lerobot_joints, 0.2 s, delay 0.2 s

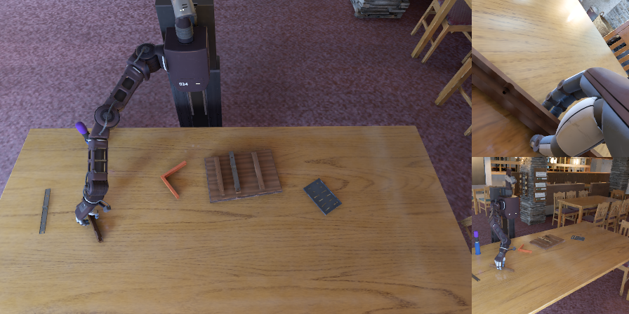R joints 81 33 -120 36 73 -51 83, 637 -419 15, 0 0 -100, 50 -87 0, 26, tips 12 20 104, 20 59 105, 5 59 105, -8 34 56, -18 33 50. Torso joints 606. Base. Camera 1079 129 1180, -52 4 -85, 6 100 2
{"j1.pos": 80.6, "j2.pos": 32.8, "j3.pos": -119.8, "j4.pos": 35.6, "j5.pos": 73.1, "j6.pos": -51.2, "j7.pos": 82.8, "grip.pos": 32, "thumb_x.pos": 12.3, "thumb_y.pos": 20.1, "thumb_z.pos": 104.3, "index_x.pos": 19.8, "index_y.pos": 58.8, "index_z.pos": 104.9, "middle_x.pos": 5.3, "middle_y.pos": 58.8, "middle_z.pos": 105.3, "ring_x.pos": -8.1, "ring_y.pos": 33.5, "ring_z.pos": 55.7, "little_x.pos": -17.6, "little_y.pos": 32.9, "little_z.pos": 50.2, "t1.pos": 606.0, "forward.pos": 0.0, "left.pos": 0.0, "turn_left.pos": 0.0}

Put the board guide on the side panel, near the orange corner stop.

{"j1.pos": 79.8, "j2.pos": 32.3, "j3.pos": -119.5, "j4.pos": 34.4, "j5.pos": 73.2, "j6.pos": -50.7, "j7.pos": 82.5, "grip.pos": 33, "thumb_x.pos": 12.3, "thumb_y.pos": 20.2, "thumb_z.pos": 104.3, "index_x.pos": 19.9, "index_y.pos": 59.0, "index_z.pos": 104.9, "middle_x.pos": 5.2, "middle_y.pos": 58.9, "middle_z.pos": 104.7, "ring_x.pos": -8.1, "ring_y.pos": 33.5, "ring_z.pos": 55.9, "little_x.pos": -17.4, "little_y.pos": 32.9, "little_z.pos": 50.2, "t1.pos": 605.9, "forward.pos": 0.0, "left.pos": -0.1, "turn_left.pos": 0.0}
